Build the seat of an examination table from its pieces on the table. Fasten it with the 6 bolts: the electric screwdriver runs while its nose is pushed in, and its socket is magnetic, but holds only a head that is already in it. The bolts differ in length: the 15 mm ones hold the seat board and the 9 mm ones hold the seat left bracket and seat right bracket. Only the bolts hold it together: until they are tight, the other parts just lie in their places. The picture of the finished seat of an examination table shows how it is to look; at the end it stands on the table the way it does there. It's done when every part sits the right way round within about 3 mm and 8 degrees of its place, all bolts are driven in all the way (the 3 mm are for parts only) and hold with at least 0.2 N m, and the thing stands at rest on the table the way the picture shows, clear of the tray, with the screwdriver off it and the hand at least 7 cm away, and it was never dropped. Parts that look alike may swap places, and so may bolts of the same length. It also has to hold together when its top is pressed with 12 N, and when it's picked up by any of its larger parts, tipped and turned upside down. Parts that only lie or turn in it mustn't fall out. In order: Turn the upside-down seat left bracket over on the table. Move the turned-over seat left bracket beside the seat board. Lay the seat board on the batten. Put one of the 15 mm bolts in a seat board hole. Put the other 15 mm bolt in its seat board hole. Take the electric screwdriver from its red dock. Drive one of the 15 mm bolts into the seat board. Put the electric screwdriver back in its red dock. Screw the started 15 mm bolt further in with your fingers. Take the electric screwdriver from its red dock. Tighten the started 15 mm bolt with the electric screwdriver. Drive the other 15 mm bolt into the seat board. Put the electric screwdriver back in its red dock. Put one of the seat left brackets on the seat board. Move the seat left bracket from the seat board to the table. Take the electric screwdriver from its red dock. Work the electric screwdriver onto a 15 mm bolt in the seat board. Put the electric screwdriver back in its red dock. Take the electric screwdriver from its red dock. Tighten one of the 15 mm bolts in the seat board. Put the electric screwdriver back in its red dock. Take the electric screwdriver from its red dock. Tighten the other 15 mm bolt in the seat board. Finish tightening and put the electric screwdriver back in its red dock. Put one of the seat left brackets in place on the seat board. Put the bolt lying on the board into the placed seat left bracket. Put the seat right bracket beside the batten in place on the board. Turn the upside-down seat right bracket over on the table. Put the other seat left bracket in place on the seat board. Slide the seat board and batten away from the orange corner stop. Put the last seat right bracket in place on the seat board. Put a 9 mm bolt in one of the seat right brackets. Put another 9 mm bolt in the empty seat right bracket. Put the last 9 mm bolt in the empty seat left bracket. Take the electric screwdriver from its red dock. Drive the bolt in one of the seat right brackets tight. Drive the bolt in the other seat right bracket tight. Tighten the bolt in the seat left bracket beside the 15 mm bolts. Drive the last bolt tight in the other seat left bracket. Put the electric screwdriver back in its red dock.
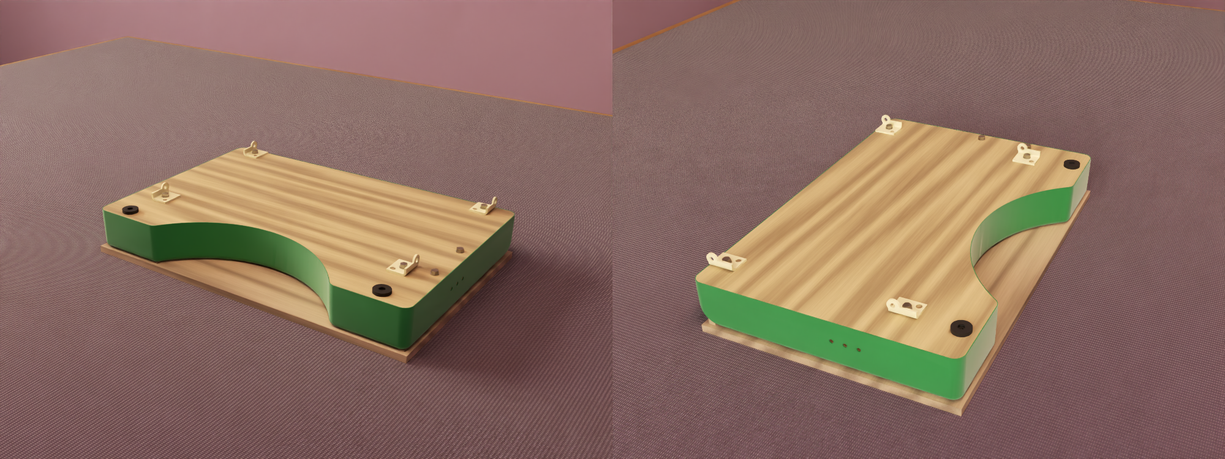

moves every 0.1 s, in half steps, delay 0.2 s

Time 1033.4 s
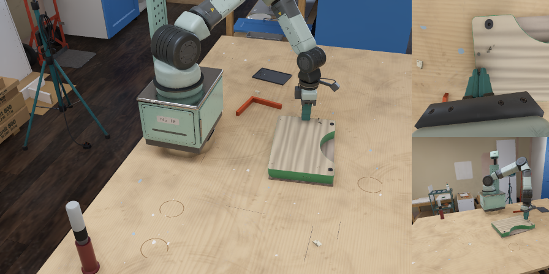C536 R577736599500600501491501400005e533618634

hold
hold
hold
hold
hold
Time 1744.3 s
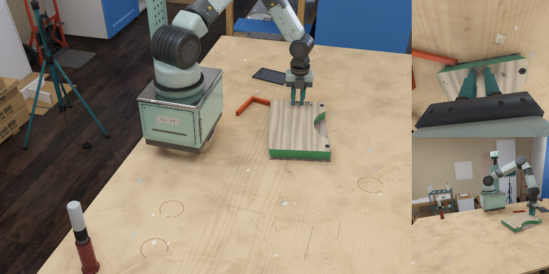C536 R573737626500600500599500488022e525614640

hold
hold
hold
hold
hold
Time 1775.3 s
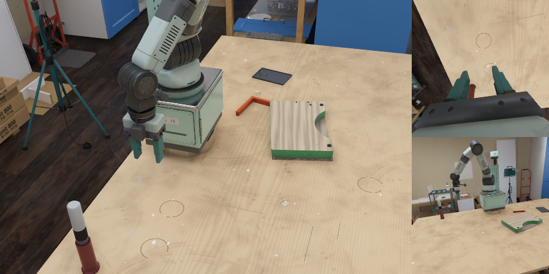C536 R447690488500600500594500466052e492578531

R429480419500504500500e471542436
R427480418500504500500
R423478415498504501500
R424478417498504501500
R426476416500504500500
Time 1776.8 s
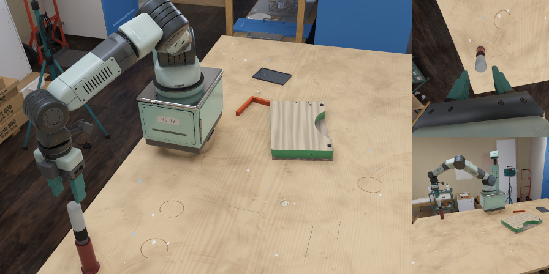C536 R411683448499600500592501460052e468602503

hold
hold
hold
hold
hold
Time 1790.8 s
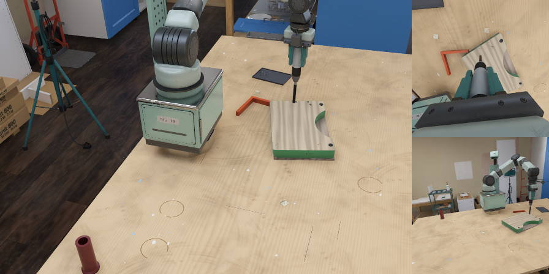C536 R570695624500600500590500457032e500607652

hold
hold
hold
hold
hold
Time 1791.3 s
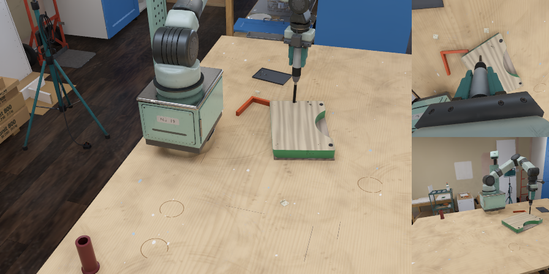C536 R570695624500600500590500457032e500607652

hold
hold
hold
hold
hold
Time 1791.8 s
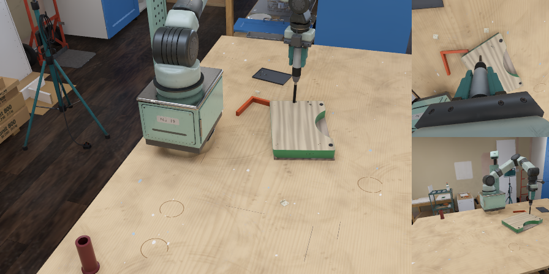C536 R570695624500600500590500457032e500607652

hold
hold
hold
hold
hold
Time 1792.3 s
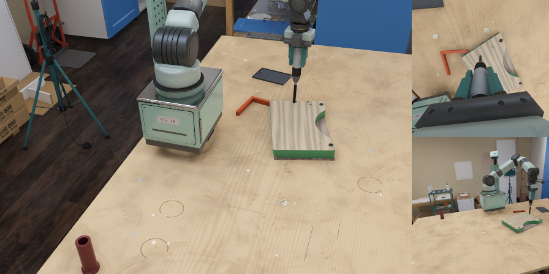C536 R570695624500600500590500457032e500607652

hold
hold
hold
hold
hold
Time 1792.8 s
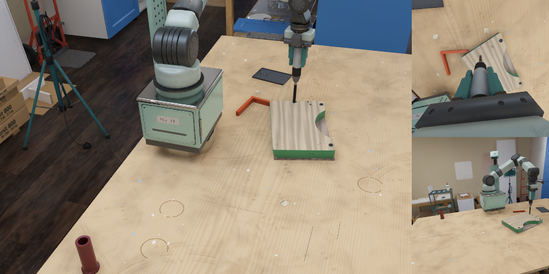C536 R570695624500600500590500457032e500607652

hold
hold
hold
hold
hold
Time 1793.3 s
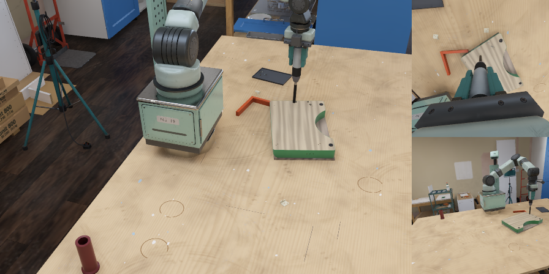C536 R570695624500600500590500457032e500607652

hold
hold
hold
hold
hold
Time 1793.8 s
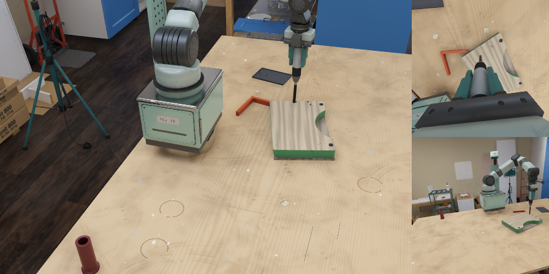C536 R570695624500600500590500457032e500607652

hold
hold
hold
hold
hold
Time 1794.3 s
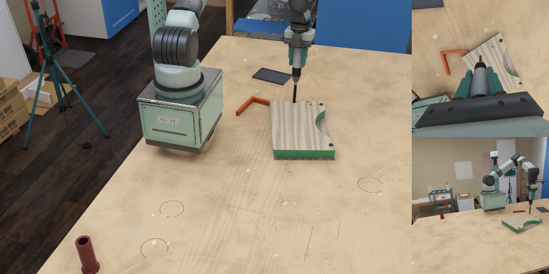C536 R570695624500600500590500457032e500607652

hold
hold
hold
hold
hold
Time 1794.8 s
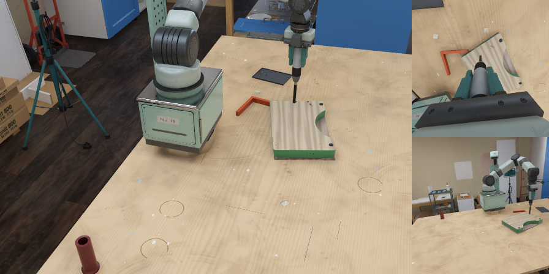C536 R570695624500600500590500457032e500607652

hold
hold
R501498502
R500498506
R499500509
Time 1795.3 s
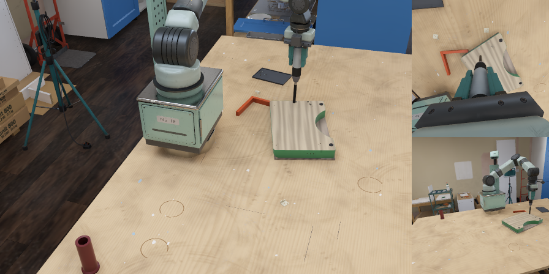C536 R570695624500600500590500457032e500607652

R500500506
hold
hold
hold
hold
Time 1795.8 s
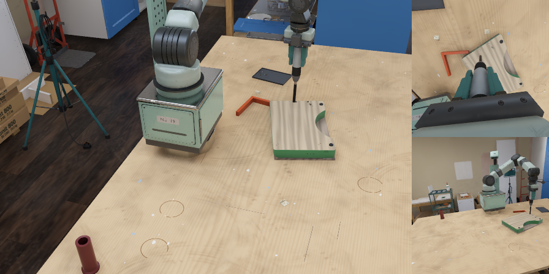C536 R570695625500600500590500457032e499607653

hold
hold
hold
hold
hold
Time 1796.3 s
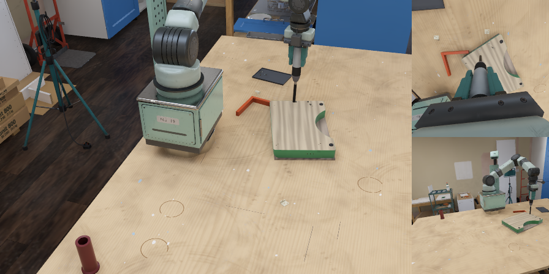C536 R570695625500600500590500457032e499607653

hold
hold
hold
hold
hold
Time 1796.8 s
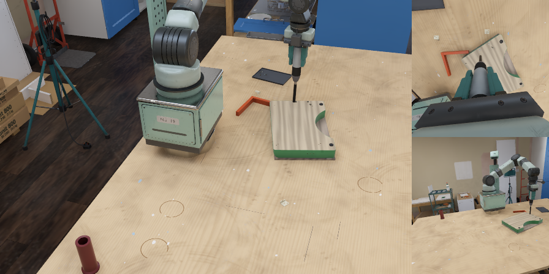C536 R570695625500600500590500457032e499607653

hold
hold
hold
hold
R503498508
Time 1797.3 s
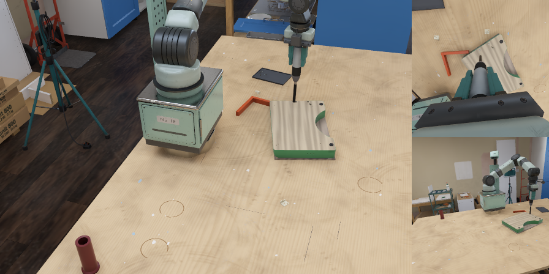C536 R570695625500600500590500457032e499607653

R506498517
R506498517
hold
hold
hold
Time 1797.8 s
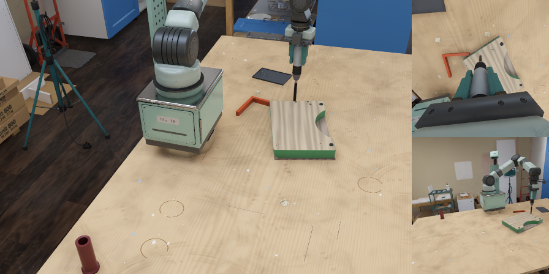C536 R571695627500600500590500457032e499608653

hold
hold
hold
hold
hold
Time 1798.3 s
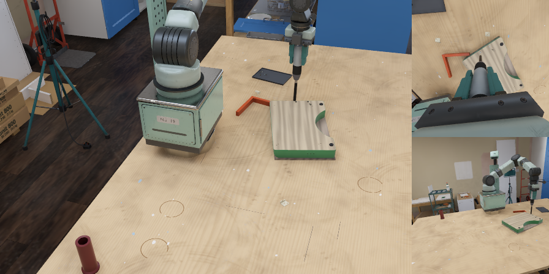C536 R571695627500600500590500457032e499607653

hold
hold
hold
hold
hold
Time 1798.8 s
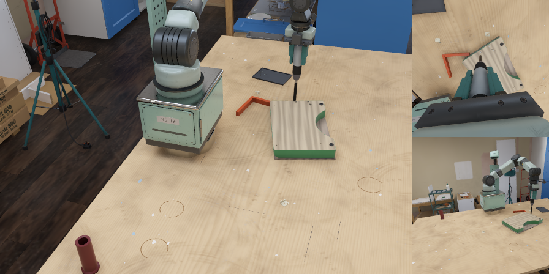C536 R571695627500600500590500457032e499607653

hold
hold
hold
hold
hold
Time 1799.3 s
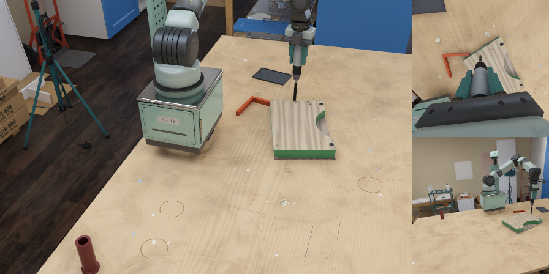C536 R571695627500600500590500457032e499607653

hold
hold
hold
hold
hold
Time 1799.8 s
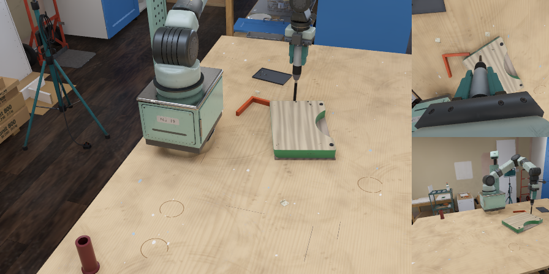C536 R571695627500600500590500457032e499607653

hold
hold
hold
hold
hold
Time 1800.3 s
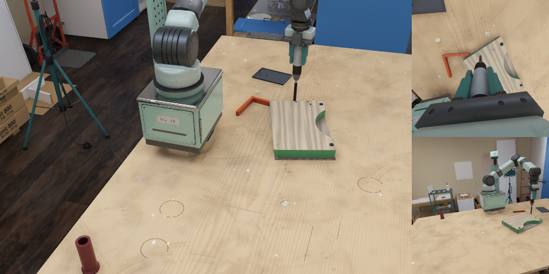C536 R571695627500600500590500457032e499607653

hold
hold
hold
hold
hold
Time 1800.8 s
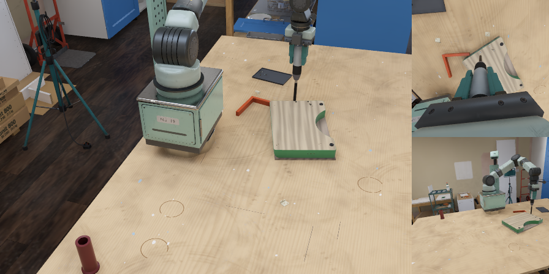C536 R571695627500600500590500457032e499607653

hold
hold
hold
hold
hold
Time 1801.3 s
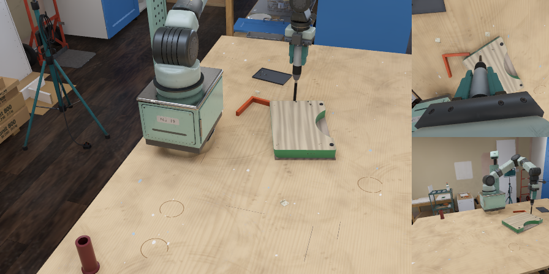C536 R571695627500600500590500457032e499607653

hold
hold
hold
R502498499
hold
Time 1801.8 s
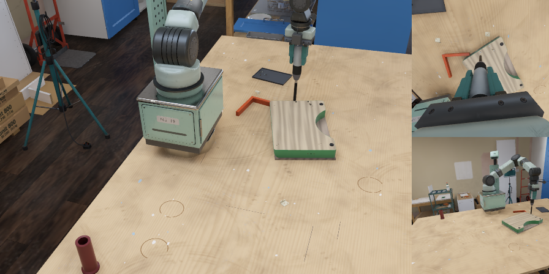C536 R571695627500600500590500457032e499607653

hold
hold
hold
hold
hold
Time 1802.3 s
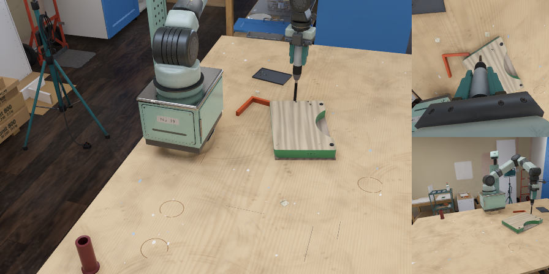C536 R571695627500600500590500457032e499608653

hold
hold
hold
hold
hold
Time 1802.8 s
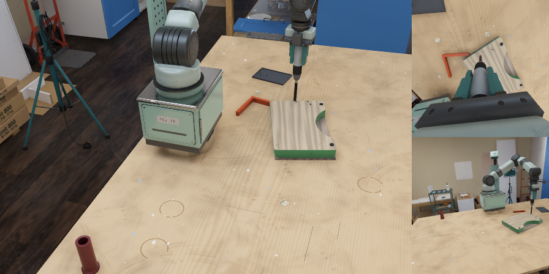C536 R571695627500600500590500457032e499608653

hold
hold
hold
hold
hold
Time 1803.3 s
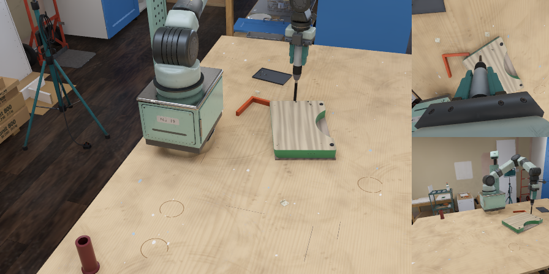C536 R571695627500600500590500457032e499608653

hold
hold
R501500504
R503502508
R503504509
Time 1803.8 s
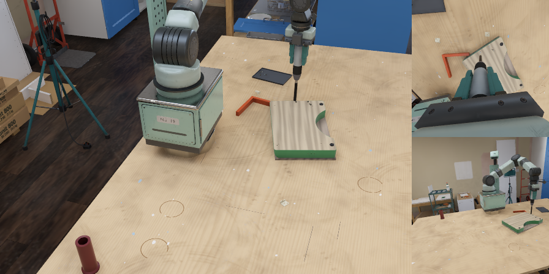C536 R571695628500600500590500457032e499608653

R505504509
R505504509
R505502509
R505502509
R504504505
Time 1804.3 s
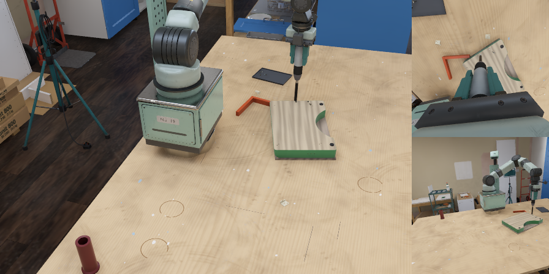C536 R573696630500600500590500457032e500609654

R501504502
R500504500
R500502500
R500502500
R500502500
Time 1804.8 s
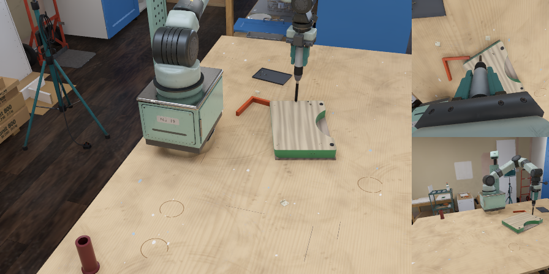C536 R573698631500600500590500457032e501610654

hold
R500504500
R500498500
hold
hold
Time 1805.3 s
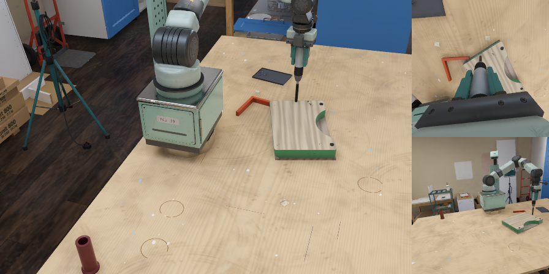C536 R573698631500600500590500457032e501610654

hold
hold
hold
hold
hold
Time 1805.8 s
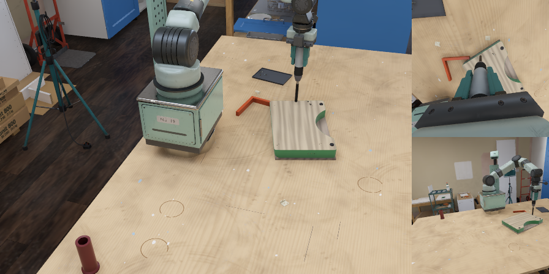C536 R573698631500600500590500457032e501610654

hold
hold
R501500502
R501502502
R500504500
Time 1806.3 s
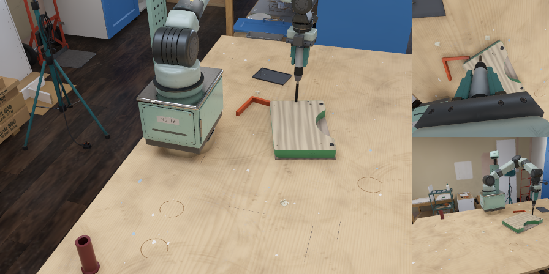C536 R573698631500600500590500457032e501610654

hold
hold
hold
R498504501
hold
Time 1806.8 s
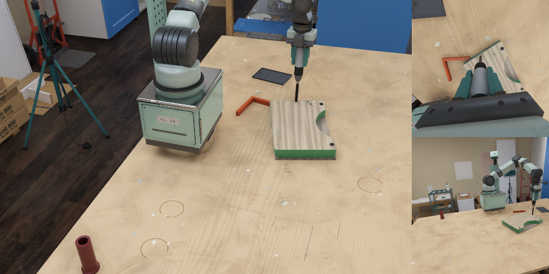C536 R573698631500600500590500457031e501610654

hold
hold
R500502500502500499500
hold
hold
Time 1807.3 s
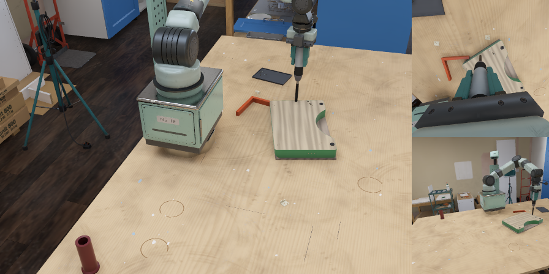C536 R573698631500600499590500457031e501610654

hold
hold
hold
hold
R500502500
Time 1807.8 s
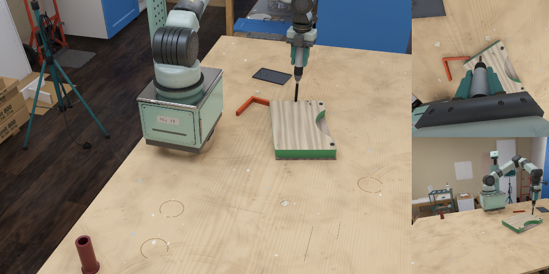C536 R573698631500600500590500457031e501610654

hold
hold
hold
hold
hold
